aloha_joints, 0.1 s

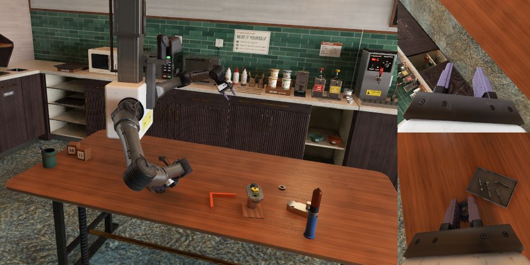R joints 48 63 -85 129 -80 82 -100, 208 -229 62, -67 23 -70, 33 94 0, 19. L joints 101 70 -81 114 72 -88 -33, 527 403 399, 56 15 -82, -79 -21 -58, 43. Torso joints 309. Base. Camera 490 -1707 867, -7 94 -33, 99 9 6
[1.767, 1.228, -1.414, 1.990, 1.248, -1.528, -0.575, 0.45, 0.833, 1.094, -1.489, 2.244, -1.405, 1.426, -1.751, 0.20, 0.309, 0.000, 0.000, 0.000]

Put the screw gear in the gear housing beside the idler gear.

[1.767, 1.226, -1.415, 1.988, 1.248, -1.529, -0.575, 0.45, 0.834, 1.094, -1.488, 2.244, -1.404, 1.427, -1.751, 0.00, 0.309, -0.001, -0.004, 0.115]
